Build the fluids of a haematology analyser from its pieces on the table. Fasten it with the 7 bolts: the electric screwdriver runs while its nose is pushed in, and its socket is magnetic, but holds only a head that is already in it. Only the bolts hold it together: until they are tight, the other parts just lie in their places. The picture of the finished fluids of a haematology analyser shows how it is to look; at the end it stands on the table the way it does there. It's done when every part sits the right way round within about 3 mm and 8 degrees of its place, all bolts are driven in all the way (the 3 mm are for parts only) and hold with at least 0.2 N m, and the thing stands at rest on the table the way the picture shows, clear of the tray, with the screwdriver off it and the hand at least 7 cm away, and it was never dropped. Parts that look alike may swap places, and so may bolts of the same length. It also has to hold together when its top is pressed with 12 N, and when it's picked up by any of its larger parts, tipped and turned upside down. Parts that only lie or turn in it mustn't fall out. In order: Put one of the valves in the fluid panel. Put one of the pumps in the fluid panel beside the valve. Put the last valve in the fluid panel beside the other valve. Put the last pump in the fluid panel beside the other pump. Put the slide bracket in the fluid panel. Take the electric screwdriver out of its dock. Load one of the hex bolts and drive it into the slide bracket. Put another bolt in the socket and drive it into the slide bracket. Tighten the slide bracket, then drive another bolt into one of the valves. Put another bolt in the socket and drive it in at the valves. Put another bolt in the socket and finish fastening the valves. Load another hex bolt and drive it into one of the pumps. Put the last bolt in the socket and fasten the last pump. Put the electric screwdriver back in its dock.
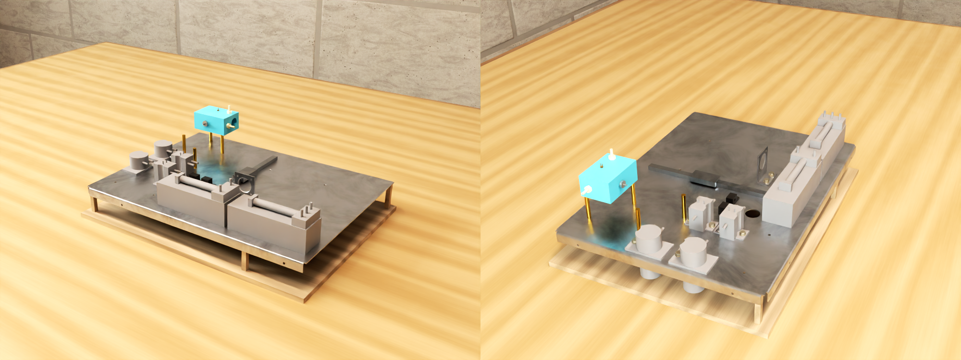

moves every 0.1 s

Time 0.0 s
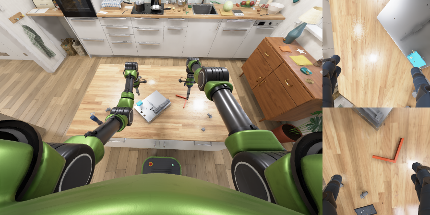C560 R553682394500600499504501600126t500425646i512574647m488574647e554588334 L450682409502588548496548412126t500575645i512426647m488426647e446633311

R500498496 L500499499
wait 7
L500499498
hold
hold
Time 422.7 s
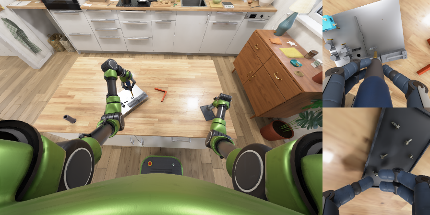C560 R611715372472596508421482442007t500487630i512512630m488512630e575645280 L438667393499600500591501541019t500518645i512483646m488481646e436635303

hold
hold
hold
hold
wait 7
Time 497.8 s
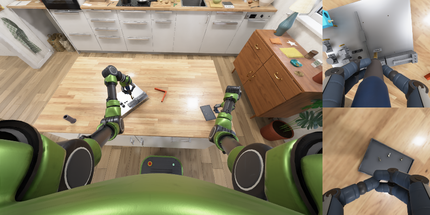C560 R617700351473596505436478574000t500496628i512504630m488503630e580641285 L435676390499600500591500542019t500517644i512482646m488480646e436638299

hold
L500497499
L500498499
hold
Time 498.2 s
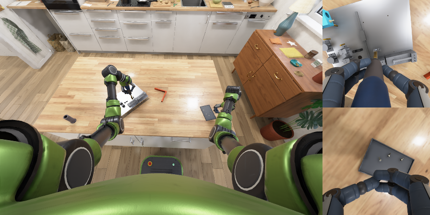C560 R617700352473596505436478574000t500496628i512504630m488503630e580641285 L435676390499600500591500542019t500517644i512482646m488480646e435638299

hold
hold
hold
hold
hold
hold
hold
hold
hold
hold
hold
hold
hold
hold
hold
Lm500526489
hold
hold
hold
hold
hold
hold
hold
hold
hold
hold
hold
hold
hold
hold
hold
hold
Lt500471485
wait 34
Lm500527489
hold
hold
L500498500
L502498501
L504497503
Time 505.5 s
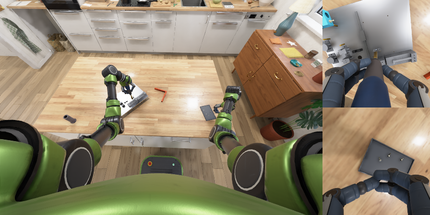C560 R617700352473596505436478574000t500496628i512504630m488503630e580641285 L435676390499600500591500542019t500517644i512482646m488480646e436638299

L506498505
L506498506
L505500505
L503500503
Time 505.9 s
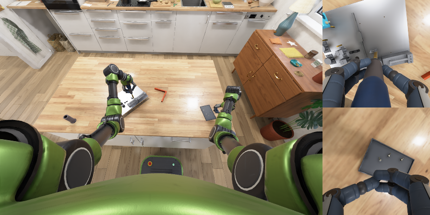C560 R617700352473596505436478574000t500496628i512504630m488503630e580641285 L437676392499600500591500542019t500517644i512482646m488480646e436637301

L501501501
L500501499
hold
L500500499
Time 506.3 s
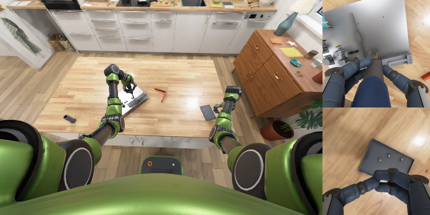C560 R617700352473596505436478574000t500496628i512504630m488503630e580641285 L438677393499600500591500542019t500517644i512482646m488480646e436636301

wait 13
Lm500527488
hold
hold
hold
hold
hold
hold
hold
hold
hold
hold
hold
L500499499
L500501499t500472485
L500504499
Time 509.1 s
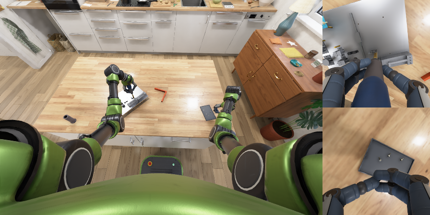C560 R617700352473596505436478574000t500496628i512504630m488503630e580641285 L438677393499600500591500542019t500517644i512482646m488480646e436636301

L499506498
L499507498
L499508498
hold
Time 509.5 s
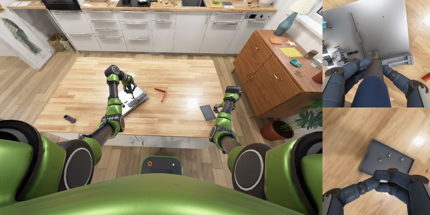C560 R617703354473596505436478574000t500496628i512504630m488503630e580643288 L438681396499600500591500542019t500517644i512482646m488480646e436639304

L500506499
L500505498
L500505498
L499506498
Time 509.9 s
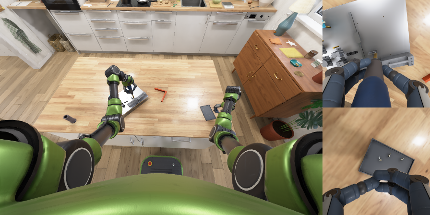C560 R617703354473596505436478574000t500496628i512504630m488503630e580643288 L438682396499600500591501542019t500517644i512482646m488480646e436639304

hold
L500506498
L500506498
L500507498
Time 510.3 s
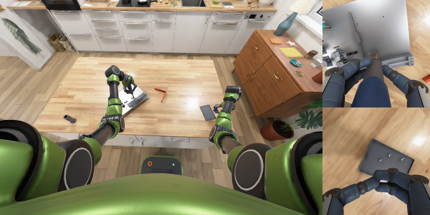C560 R617703354473596505436478574000t500496628i512504630m488503630e580643288 L438682397499600500591501542018t500517644i512482646m488480646e436639304

L499507498
L499508498
hold
L499509498
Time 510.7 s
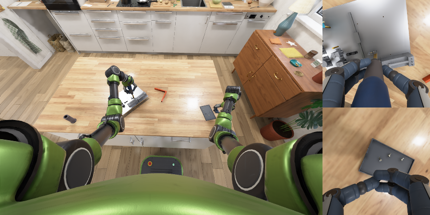C560 R617703355473596505436478574000t500496628i512504630m488503630e580643289 L438682397499600500591501542018t500517644i512482646m488480646e436639305

hold
L499510498
Lt500472486
hold
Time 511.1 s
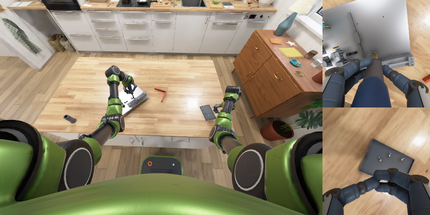C560 R617703355473596505436478574000t500496628i512504630m488503630e580643289 L438683397499600500591501542018t500517644i512482646m488480646e436639305

Lt500471484m500526490
hold
hold
hold
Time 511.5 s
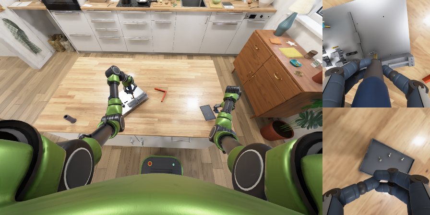C560 R617703355473596505436478574000t500496628i512504630m488503630e580643289 L438683397499600500591501542018t500517644i512482646m488480646e436639305

L499507497
L499501497
L499495497
L499490497
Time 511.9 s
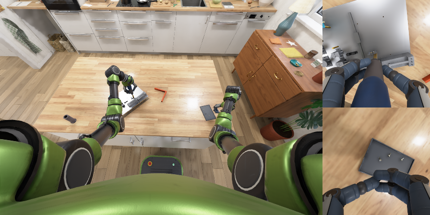C560 R617703355473596505436478574000t500496628i512504630m488503630e580643288 L438682397499600500591501542019t500517644i512482646m488480646e436639304

L500489497
L500489498
L501490498
hold
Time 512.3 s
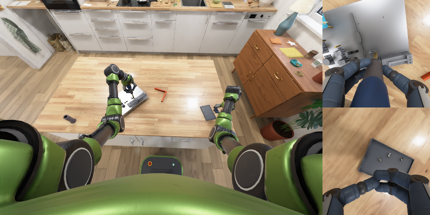C560 R617700351473596505436478574000t500496628i512504630m488503630e580641285 L438676393499600500591500542019t500517644i512482646m488480647e436637301

L500497499
hold
hold
hold
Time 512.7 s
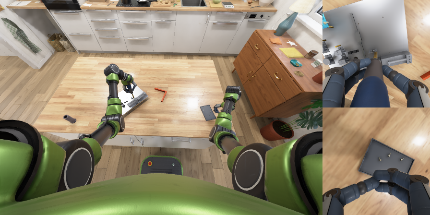C560 R617700352473596505436478574000t500496628i512504630m488503630e580641285 L438676393499600500591500542019t500517644i512482646m488480647e436636301

hold
hold
hold
hold
hold
hold
hold
hold
hold
hold
hold
hold
hold
hold
hold
hold
hold
Lt500471485
hold
hold
hold
hold
hold
Lm500527489
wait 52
R496499499503500501500 L500494499
R489499500507499502500 L500488499
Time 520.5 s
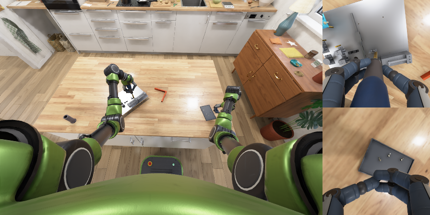C560 R617700352473596506436477573000t500496628i512504630m488503630e580641285 L438676393499600500591500542019t500517644i512482646m488480647e436636301

R482499501510499505500 L500480499
R475498502511500508500 L500473498
R469498504512501511500 L503465497
R462498505512502515500 L508459496500501498500
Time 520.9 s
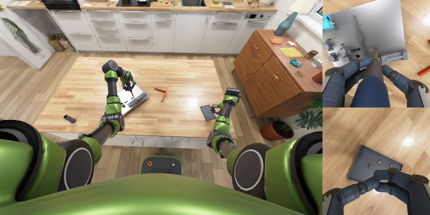C560 R609700353465592517438464570000t500496628i512504630m488503630e577645279 L438668393499600500591500542019t500517644i512482646m488480647e436635302

R457498506512503519500 L522460492500503496500
R453498506511504521500 L537468486500505494500
R452498506510504523500 L551479481500506494500
R451498507508504525500 L557487478501506493500
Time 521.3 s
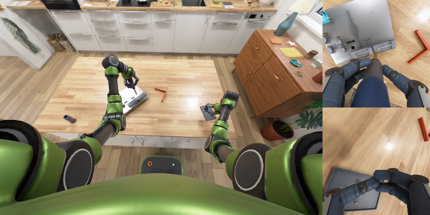C560 R593699356447579530452442566000t500496628i512504630m488503630e574648274 L449657389505600501593495538019t500517644i512482646m488480647e439636302

R451498508508503525500 L559493478501506493500
R451498508509503524500 L560497478501506492500
R450498507511503523500 L560499479500506493500
R450499506512504523500 L559500478500506493500
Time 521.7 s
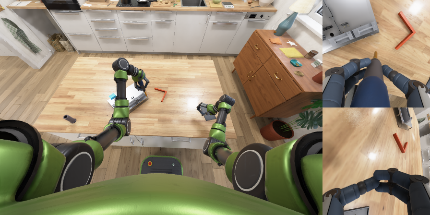C560 R575701362428557540473425560000t500496628i512504630m488503630e571652273 L470658385513599501594487530019t500517644i512482646m488480647e446642300

R450499507512504522500 L558501478501506493500m500527488
R452499507512504521500 L558502477501506492500
R454499507512503519500 L558502477501507492500
R458500506511503518500 L558502477501506492500
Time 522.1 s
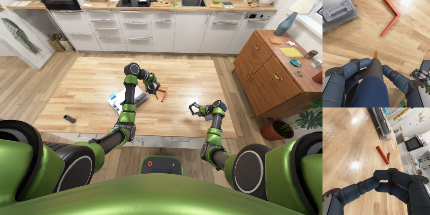C560 R559700365419532549496413549000t500496628i512504630m488503630e567654268 L491659377521598501595479523019t500517644i512482646m488480647e452645295

R464500505510503516500t500502499i500497499m500498499 L557502478501506493500
R469500504508503514500 L556502479501506493500
R475499503507503511500 L551501480501505494500
R479499502505502509500t500501500i500498500m500499500 L545500482500505494500
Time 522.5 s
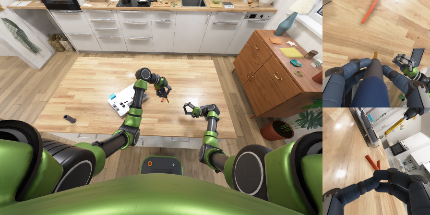C560 R547700367417512554513409540000t500496628i512504630m488503630e565655266 L510660370529596500594471516019t500517644i512482646m488480647e457647291

R483499502504501507500 L536500484500504495500
R485499502504501506500i500498499 L529499488500503496500
R486499502504501505500t500502499 L523498490501502497500
R487500501503501505500i500497499m500499499 L521497491501502497500
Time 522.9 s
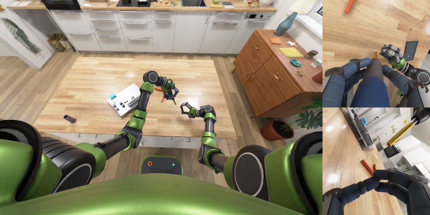C560 R542700368417503556520409535000t500496628i512504630m488503630e564655266 L522661366534594499594467512019t500517644i512482646m488480647e460648289

R490499501503501504500 L515497493
Rt500501500i500498499 L509498495500501498500
hold
hold
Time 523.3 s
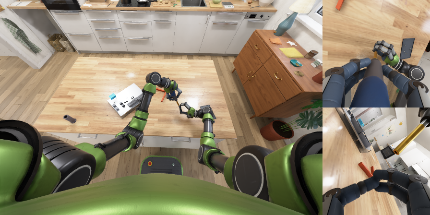C560 R539699369418499557524409533000t500496628i512504631m488503630e563655266 L526660364536593498593465511019t500517644i512482646m488480647e461648288

R499499499t500502499i500497499m500498499
hold
hold
Rt500500501i500499499m500501500 Lt500472485
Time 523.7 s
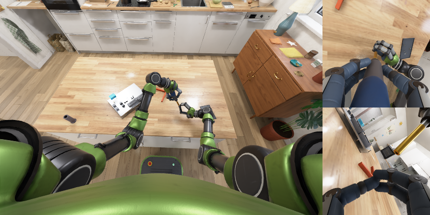C560 R539699369418499557524409533000t500496628i512504631m488503630e563655265 L526660364536593498593465511019t500517644i512482646m488480647e461648288

hold
hold
Rt500503498i500497498m500497498
Rt500500499i500499499m500499499
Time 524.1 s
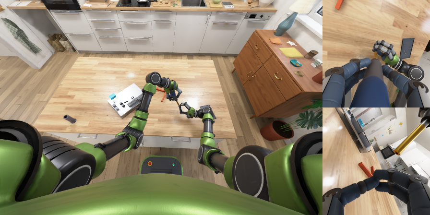C560 R539700369418499557524409533000t500496629i512504631m488504631e563655265 L526660364536593498593464511019t500517644i512482646m488480647e461648288

Rt500503498i500497498m500497498
hold
hold
Rt500500501i500499499m500500499
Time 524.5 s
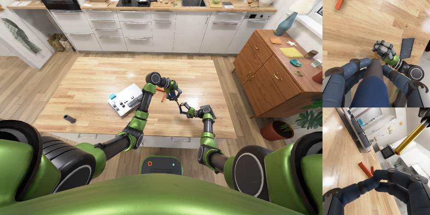C560 R539699369418499557524409533000t500497628i512504630m488503630e563655265 L526660364536593498593465511019t500517644i512482646m488480647e461648288

hold
Rt500501500
Rt500502499i500497499m500497499
hold
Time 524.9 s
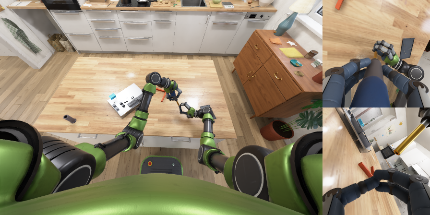C560 R539699369418499557524409533000t500497629i512505630m488504630e563655265 L526660364536593498593465511019t500517644i512482646m488480647e461648288

hold
Rt500499501i500499500m500500499
Rm500501500
hold
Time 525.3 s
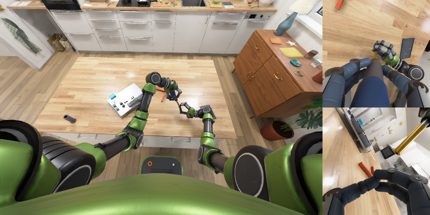C560 R539699369418499557524409533000t500496629i512504631m488503631e563655265 L526660364536593498593464511019t500517644i512482646m488480647e461648288

Rt500503498i500496498m500497498
Rt500500499i500499499m500499499
Rt500504498i500496498m500496498
Rt500502498i500497498
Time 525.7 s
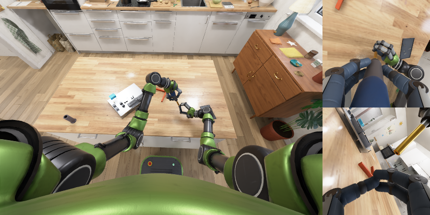C560 R539699369418499557524409533000t500496629i512504631m488503631e563655265 L526660364536593498593464511019t500517644i512482646m488480647e461648288

hold
Rt500499501i500500499m500501500
hold
Rt500500501i500499499m500500499
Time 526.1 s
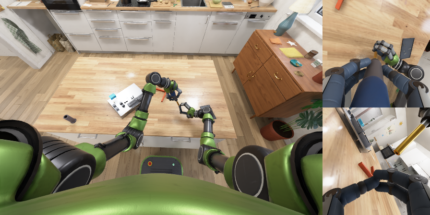C560 R539699369418499557524409533000t500496629i512504631m488503631e563655265 L526660364536593498593465511019t500517644i512482646m488480647e461648288

Rt500503498i500496498m500497498
Rt500501499i500498499m500499499
Rt500503498i500497498m500497498
Rt500499501i500499500m500500499
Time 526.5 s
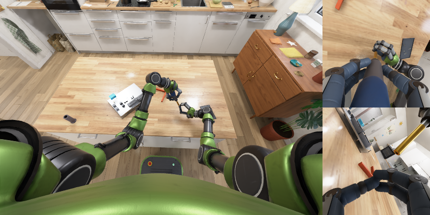C560 R539699369418499557524409533000t500497628i512504630m488503630e563655265 L526660364536593498593465511019t500517644i512482646m488480647e461648288

Rt500502499i500497499m500497499
hold
hold
Rt500499501i500500499m500501500
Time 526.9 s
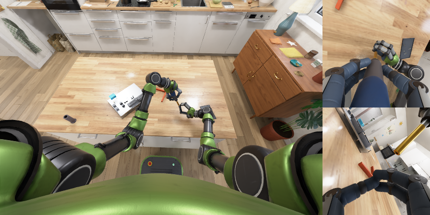C560 R539699369418499557524409533000t500496629i512503631m488503631e563655265 L526660364536593498593465511019t500517644i512482646m488480647e461648288

hold
hold
Rt500504498i500496498m500497498
Rt500501499i500498499m500499499
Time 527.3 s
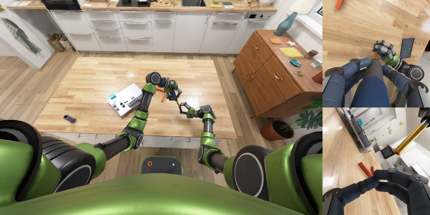C560 R539699369418499557524409533000t500496629i512504630m488504631e563655265 L526660364536593498593465511019t500517644i512482646m488480647e461648288

Rt500505497i500495498m500495497
Rt500499500i500499500m500500499
hold
hold
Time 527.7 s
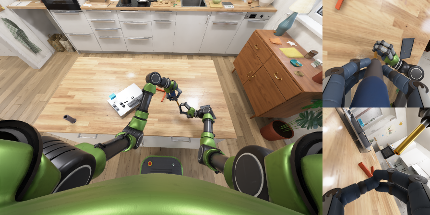C560 R539699369418499557524409533000t500496629i512504631m488504631e563655265 L526660364536593498593465511019t500517644i512482646m488480647e461648288

Rt500503498i500497498m500497498
L499500501501502500500
Rt500503499 L498503505504507498500
Rt500500501i500499500m500499500 L497507509506511497500
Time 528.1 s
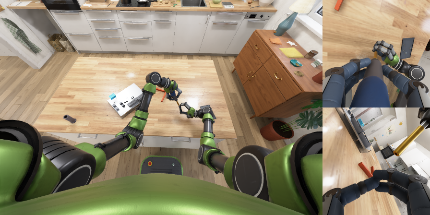C560 R539699369418499557524409533000t500497628i512503630m488503630e563655265 L526661365536593499593464508019t500517644i512482646m488480647e461647289

L496509511507514496500
L496509510507514496500
Rt500503498i500497498m500497498 L496507509506512497500
L497505506505509497500
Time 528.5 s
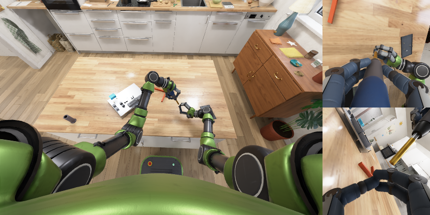C560 R539700369418499557524409533000t500496629i512504631m488503631e563655265 L525665369540591500591460490019t500517644i512482646m488480647e460646292

L498502503
Rt500499501i500500499m500501500
hold
hold
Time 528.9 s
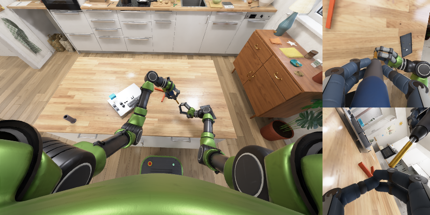C560 R539699369418499557524409533000t500496629i512504630m488504631e563655265 L525665370542591500590458485019t500517644i512482646m488480647e460646293

Rt500503498i500496498m500497498
Rt500500499i500499500m500499499
Rt500504497i500496498m500496497
Rt500499501i500499500m500500499
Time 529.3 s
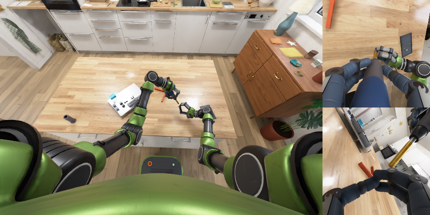C560 R539700369418499557524409533000t500496628i512504630m488503631e563655265 L525665370542591500590458485019t500517644i512482646m488480647e460646293

Rt500503499i500497499m500497499
hold
hold
Rt500499501i500500499m500501500
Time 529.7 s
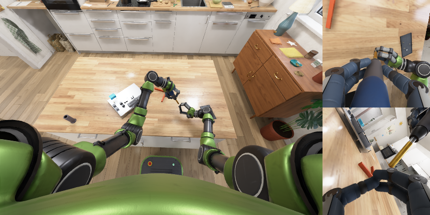C560 R539699369418499557524409533000t500497629i512503631m488503631e563655265 L525665370542591500590458485019t500517644i512482646m488480647e460646293

Rt500498501
hold
Rt500503498i500496498m500496498
Rt500501499i500498499m500498498 Lt500472486
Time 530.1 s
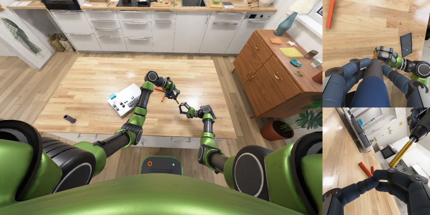C560 R539699369418499557524409533000t500496629i512504630m488504631e563655265 L525665370542591500590458485019t500517644i512482646m488480647e460646293

hold
Ri500499500m500500499
Rt500503499i500497499m500497499
hold
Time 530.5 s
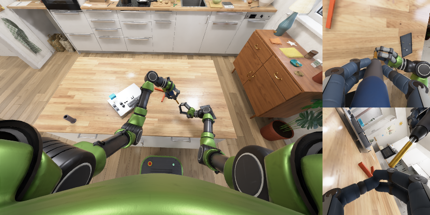C560 R539699369418499557524409533000t500496628i512504631m488503631e563655265 L525665370542591500590458485019t500517644i512482646m488480647e460646293

hold
Rt500499501i500501500m500501500
Rt500498501
hold
